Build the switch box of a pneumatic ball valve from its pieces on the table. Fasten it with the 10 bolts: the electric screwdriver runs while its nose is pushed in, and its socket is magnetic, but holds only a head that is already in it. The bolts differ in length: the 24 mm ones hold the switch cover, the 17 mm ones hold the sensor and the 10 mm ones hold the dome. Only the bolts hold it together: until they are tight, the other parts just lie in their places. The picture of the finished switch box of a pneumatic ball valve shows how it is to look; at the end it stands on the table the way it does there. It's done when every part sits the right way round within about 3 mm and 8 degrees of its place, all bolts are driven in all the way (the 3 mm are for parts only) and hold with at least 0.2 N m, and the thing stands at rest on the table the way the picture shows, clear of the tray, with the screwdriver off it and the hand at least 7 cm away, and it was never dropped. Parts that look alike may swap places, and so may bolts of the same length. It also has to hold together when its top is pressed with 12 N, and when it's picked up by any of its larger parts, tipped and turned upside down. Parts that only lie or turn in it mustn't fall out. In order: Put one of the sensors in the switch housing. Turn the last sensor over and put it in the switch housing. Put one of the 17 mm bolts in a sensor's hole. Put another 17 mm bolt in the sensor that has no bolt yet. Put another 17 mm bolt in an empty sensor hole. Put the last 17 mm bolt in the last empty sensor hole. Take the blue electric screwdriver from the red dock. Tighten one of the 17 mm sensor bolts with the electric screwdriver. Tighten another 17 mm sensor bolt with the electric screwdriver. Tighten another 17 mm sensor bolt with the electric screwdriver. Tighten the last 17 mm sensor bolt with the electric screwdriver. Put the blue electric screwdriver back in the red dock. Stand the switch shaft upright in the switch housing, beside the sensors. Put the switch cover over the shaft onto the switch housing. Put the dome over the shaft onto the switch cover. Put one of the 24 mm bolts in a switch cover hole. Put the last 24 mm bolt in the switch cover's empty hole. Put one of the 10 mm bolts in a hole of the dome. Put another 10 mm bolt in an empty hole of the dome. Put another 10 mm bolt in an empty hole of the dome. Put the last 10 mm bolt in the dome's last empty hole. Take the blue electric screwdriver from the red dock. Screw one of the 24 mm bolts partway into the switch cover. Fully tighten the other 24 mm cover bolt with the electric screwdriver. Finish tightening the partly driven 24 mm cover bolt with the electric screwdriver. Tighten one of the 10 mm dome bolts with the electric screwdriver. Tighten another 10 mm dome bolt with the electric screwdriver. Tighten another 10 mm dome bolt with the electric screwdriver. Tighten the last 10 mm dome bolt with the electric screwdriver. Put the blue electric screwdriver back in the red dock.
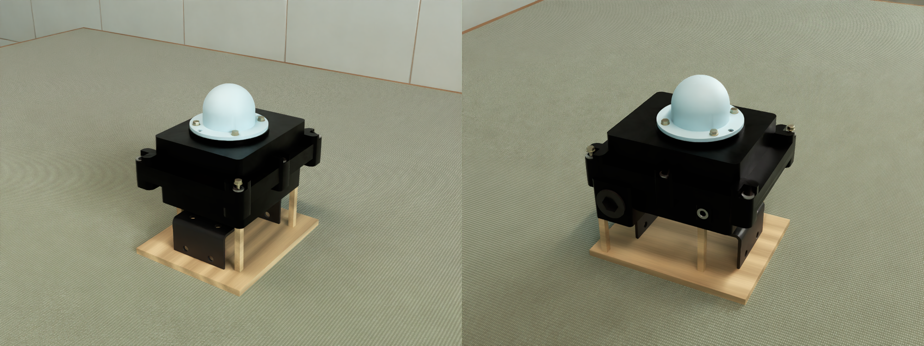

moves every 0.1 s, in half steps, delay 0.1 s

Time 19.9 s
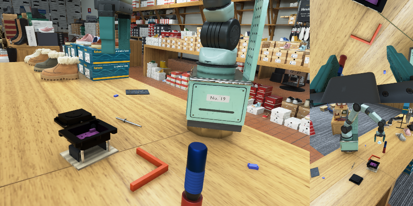C518 R480508381500600500518500598094e532418435

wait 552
R504500498498498499500
R512502494496494499500
R524506487493490500497
R536512481487484501500
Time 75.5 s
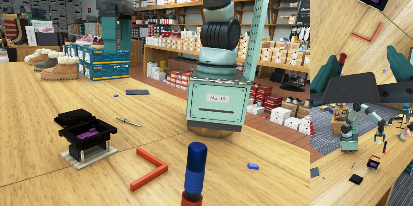C518 R481509380501600498516502599094e532417435

R552518475483478500493
R566524473480474501500
R577530471480470501496
R581536472480468501500
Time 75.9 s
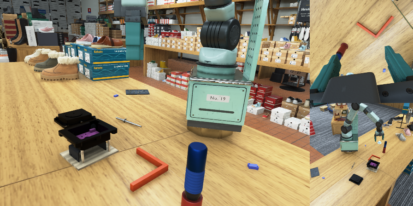C518 R493513375502599486499514599083e536415439

R583538476480468503496
R588542479482468504500
R590546483485468504495
R591552486488470506500
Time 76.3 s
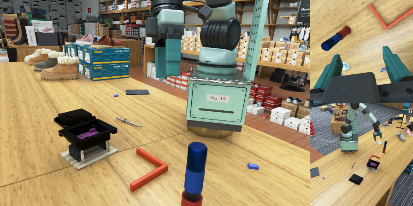C518 R512522370504596474475527593074e539413441

R591554493491470509495
R593556497494466508500
R570544501497474505500
R536522501499486502500
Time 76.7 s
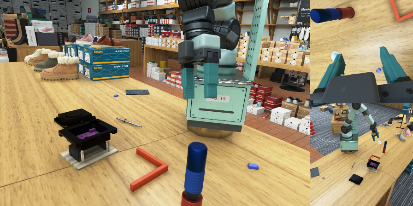C518 R531533369506595469453530583069e540414438

R509504501e490502503
R518514503500492503496
R550540506503480507500
R556544508501478508500e505512465
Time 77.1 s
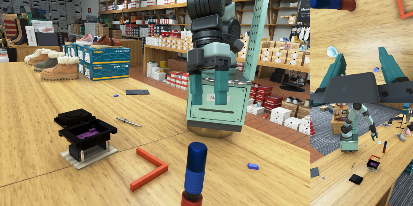C518 R536537370506595469446529579065e539415436

R533524506501486506500
R509504501e484504501
hold
Re478504507
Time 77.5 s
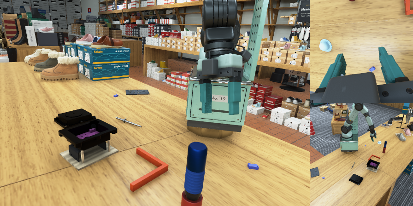C518 R542542371506595471439526574065e539417432

hold
R506506502500498500496e483506500
R534528507502484504500
R552544513504476508500
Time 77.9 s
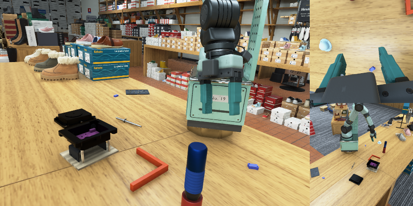C518 R543543371506596471437526574065e536417432

R540532509505482506500e529510462
R515512503e498506489
Re480504503
R499500502e479504505
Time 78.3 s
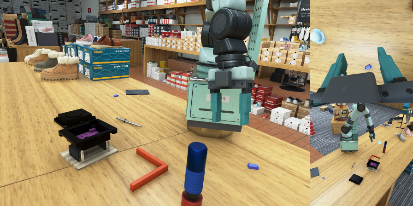C518 R550548372505596474429522567061e540420425

Re477504505
R500500500500498500496e474506506
R518518506502488504500e500510483
R542540513505476506500
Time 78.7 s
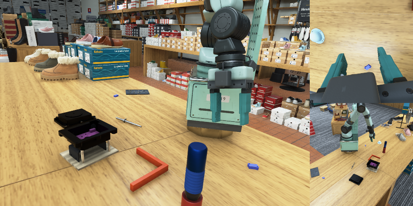C518 R550549373505596474428522566061e535421427

R542536513505478506506
R521518508e512508479
Re474508501
Re462510505
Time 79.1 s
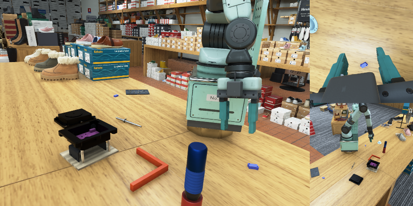C518 R556554375505597478420517558057e541423419

R507506505502496501496e465514497
R527528514505484506500e481528472
R547550524510472510493
R556560528512466511500
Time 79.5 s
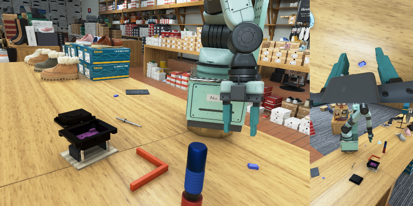C518 R560558377503598480415513552050e535426418

R554562531513466509496
R554568534514466508500
R553568535515468506497
R547564534515474503500
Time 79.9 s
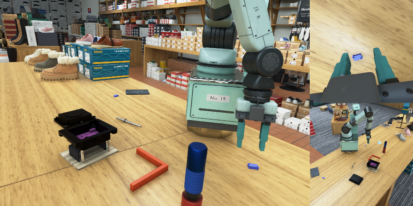C518 R572572383501600491405503530043e538438402

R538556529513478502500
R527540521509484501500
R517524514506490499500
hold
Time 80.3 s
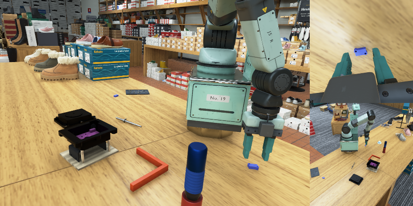C518 R579583389500600499401500516043e543450392

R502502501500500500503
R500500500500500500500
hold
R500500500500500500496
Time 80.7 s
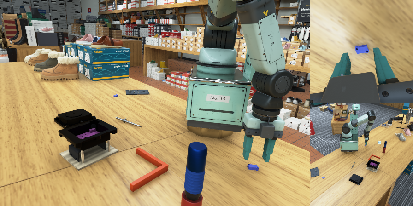C518 R579584390500600500401500514046e543452391

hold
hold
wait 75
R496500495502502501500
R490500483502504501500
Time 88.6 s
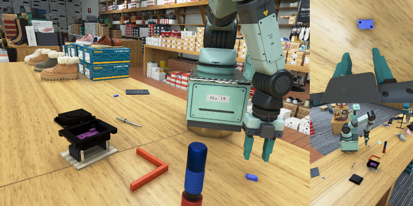C518 R579584390500600500401500515042e543452391

R481502464502508501500
R473502449502512501500
R473502444500514500500
R478500452498512499500
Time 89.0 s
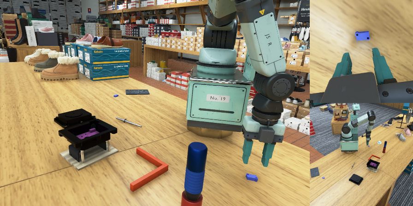C518 R576584383499600501402499520042e542452391

R486500468497508498500
hold
R498500496
hold
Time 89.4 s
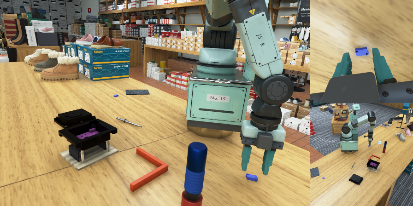C518 R573584376500600500403500526042e538453392

hold
hold
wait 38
R500502500
R501504498
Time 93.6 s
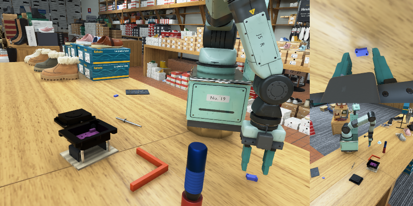C518 R572584376500600500403500526042e538453392

R501510496
R499516494
R497520493
R497522493502500501500
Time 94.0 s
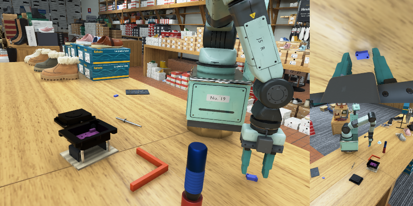C518 R572586375500600500403500526042e539454390

R497520493
R500514497
R500512497
R501508498
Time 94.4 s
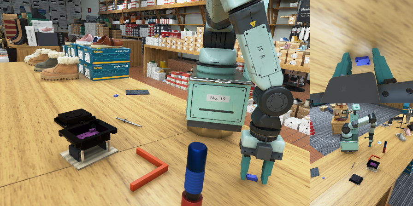C518 R572590374499600501403499526042e539458388

R500506500
R500504500
hold
hold
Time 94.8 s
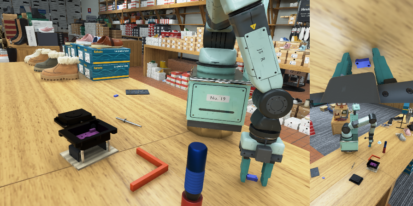C518 R572591374500600500403499526042e539459388

R500500500500500500497
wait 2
R500500500500500500497
hold
R500500500500500500497
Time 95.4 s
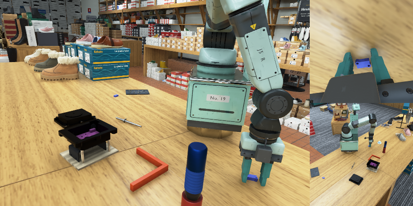C518 R572592374500600500403499526036e539460388

hold
R500500500500500500497
hold
R500500500500500500497
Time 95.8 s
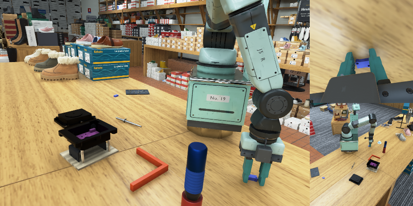C518 R572592374500600500403499526030e539460388

hold
R500500500500500500497
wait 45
R500498500
R499494502
R494484498500498500500
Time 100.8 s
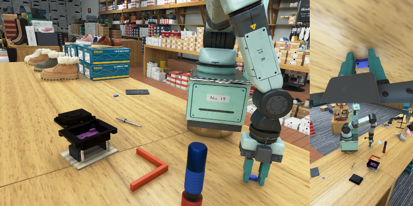C518 R572592374500600500403500526027e539459388

R486476495500496500500
R469468488500490503500
R452462485501484506500
R431458480503478507500
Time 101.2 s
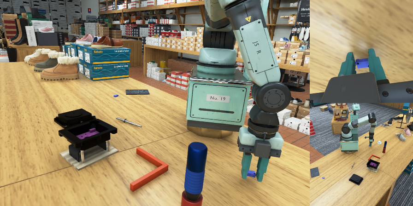C518 R569587373499600500403499522027e536456391

R417458478505474506500
R406458480505474506500
R401460484505472506500
R402466489507472505500
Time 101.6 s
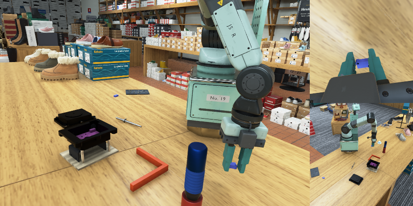C518 R552578368494600502400494505027e525451399

R400468493508474503500
R398470499508474503500
R397472503507474500500e441500552
R397474510507476497500
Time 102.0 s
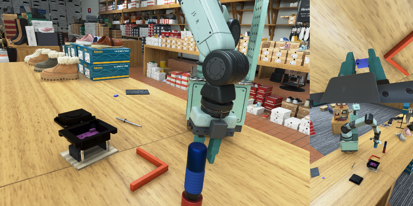C518 R531571366491599506401492485027e513449409

R399474514507476497500
R403476519505476496500
R402478524503478495500
R403482529503478495500e454508561
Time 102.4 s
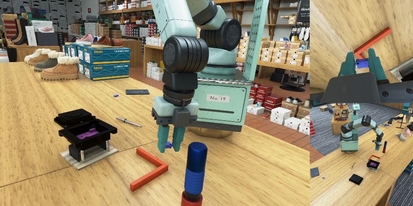C518 R509565369492599509405495468027e501449421

R404484535502478494500
R406488539501478496500
R409490541499478494500
R409492546499478494500
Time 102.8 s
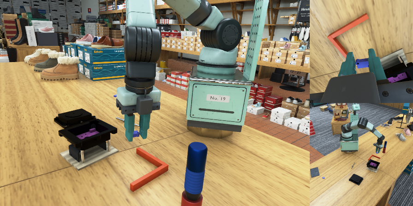C518 R489561376495599509412499453027e492451433

R411494549496480495500e466518569
R417496554496480495500
R417498561495480497500
R422500558494480498500
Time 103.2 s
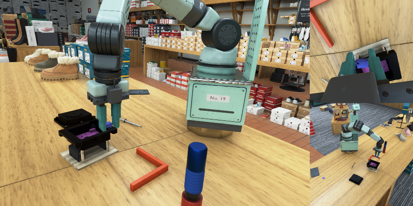C518 R472560385497600507419502442027e485454448

R424504562494480498500
R439508552494482498500
R452514544494486498500
R468518528496490499500
